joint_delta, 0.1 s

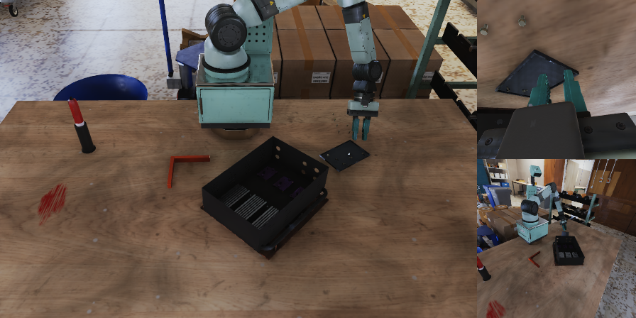R joints -103 62 -20 102 -29 24 -56, 131 432 44, 49 -4 -87, 8 100 0, 23. Camera 1176 1 897, -74 1 -67, 1 100 0

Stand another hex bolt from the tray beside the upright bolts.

R491503497512417488555500
